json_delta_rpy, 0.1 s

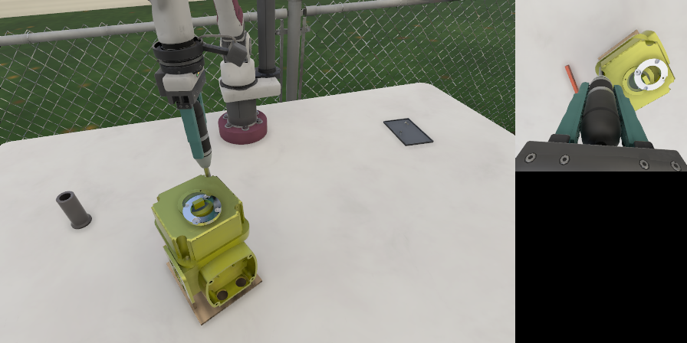R 434 -141 268, 1 2 -100, 95 -30 0, 35. Camera 866 -125 561, -74 15 -65, 22 97 -4

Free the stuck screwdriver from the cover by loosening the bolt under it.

{"arm": {"grip": 0.00}}
